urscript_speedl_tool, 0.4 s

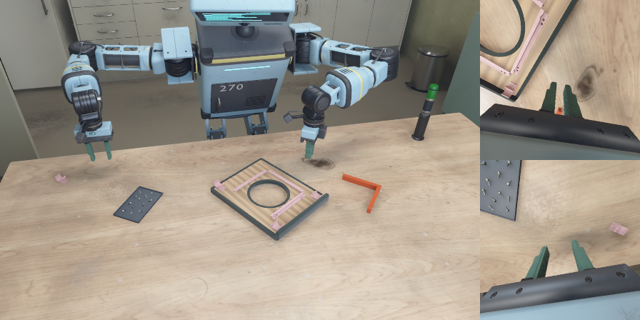R -483 770 1050, 0 100 -1, -99 0 -16, 44. L 230 779 1068, 0 100 -1, 41 1 91, 15. Base. Camera 876, -1 60 80, 100 1 0

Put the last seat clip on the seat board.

speedl(in_tool([-0.033, 0.205, 0.035, -0.01, 0.01, -1.20]), a=5) # right
rq_move(153) # right
speedl(in_tool([-0.097, 0.171, -0.040, -0.02, -0.01, -0.74]), a=5) # left
rq_move(220) # left
set_base([0.000, 0.000, 0.000])
